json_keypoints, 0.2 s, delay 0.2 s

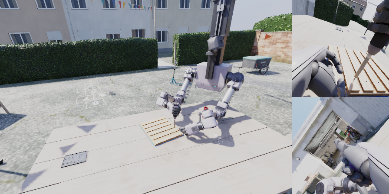R 605 10 233, -45 89 2, 89 45 3, 0, tips 65 96 80, 21 37 69, 5 33 64, -11 31 63, -28 43 73. L 635 19 60, -18 -79 -59, -97 24 -2, 3, tips 16 -34 109, 22 -59 110, 5 -43 74, -11 -40 66, -27 -38 59. Base. Camera 1437 419 734, -66 -63 -41, -68 73 -5
{"right": {"points": [659.3, -96.9, 230.9, 596.0, 5.5, 232.7, 613.8, 14.6, 233.3], "thumb": [64.9, 95.6, 79.8], "index": [21.0, 36.7, 69.3], "middle": [5.0, 32.7, 64.5], "ring": [-10.6, 31.4, 63.0], "little": [-28.0, 43.5, 72.8]}, "left": {"points": [656.7, 113.6, 131.2, 623.8, 22.1, 59.9, 645.9, 16.7, 60.3], "thumb": [15.8, -33.7, 108.7], "index": [22.0, -59.5, 109.6], "middle": [5.0, -43.3, 74.0], "ring": [-11.3, -40.4, 65.8], "little": [-27.1, -37.6, 59.1]}, "base": [0.0, 0.0, 0.000]}

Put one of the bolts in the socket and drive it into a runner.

{"right": {"points": [659.3, -97.3, 228.2, 596.1, 5.2, 229.3, 614.0, 14.3, 229.9], "thumb": [64.4, 95.8, 79.9], "index": [21.0, 38.8, 64.5], "middle": [5.0, 37.3, 59.0], "ring": [-10.6, 34.1, 59.3], "little": [-28.3, 43.8, 71.4]}, "left": {"points": [657.0, 113.7, 131.4, 624.1, 22.2, 60.1, 646.1, 16.8, 60.5], "thumb": [15.9, -33.8, 108.7], "index": [21.8, -59.6, 109.7], "middle": [5.0, -43.3, 74.2], "ring": [-11.4, -40.4, 65.9], "little": [-27.5, -38.2, 58.6]}, "base": [0.1, 0.0, 0.000]}
